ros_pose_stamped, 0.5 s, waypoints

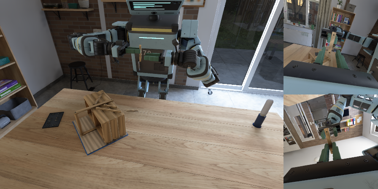R 465 -14 1235, 0 100 0, -100 0 0, 12. L 464 31 1208, 0 -100 -1, -100 0 0, 34. Base. Camera 1213 162 1468, -82 -18 -54, -21 98 0
right_pose: {position: {x: 0.4648, y: -0.0141, z: 1.2352}, orientation: {x: -0.498, y: 0.502, z: 0.500, w: 0.500}}
right_gripper: {position: 0.0117}
left_pose: {position: {x: 0.4638, y: 0.0312, z: 1.2077}, orientation: {x: 0.501, y: -0.501, z: 0.497, w: 0.500}}
left_gripper: {position: 0.0337}
base: {forward: 0.0000, left: 0.0000, turn_left: 0.000}

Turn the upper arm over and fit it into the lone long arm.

right_pose: {position: {x: 0.4643, y: -0.0150, z: 1.2352}, orientation: {x: -0.497, y: 0.503, z: 0.500, w: 0.501}}
right_gripper: {position: 0.0084}
left_pose: {position: {x: 0.4633, y: 0.0398, z: 1.2082}, orientation: {x: 0.500, y: -0.502, z: 0.497, w: 0.501}}
